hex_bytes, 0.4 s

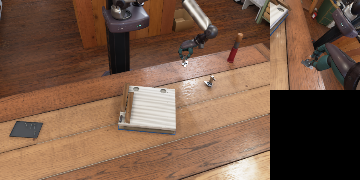R 326 962 1166, 0 100 0, -93 0 38, 9, tips 16 36 123, 24 60 125, 7 59 125, -10 43 56, -21 42 51. Base. Camera 1087, 1 74 68, 100 -1 0

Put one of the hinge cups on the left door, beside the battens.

B299FE71A800805B4BFFF80080080080080E801800800800800800800800800800800800800
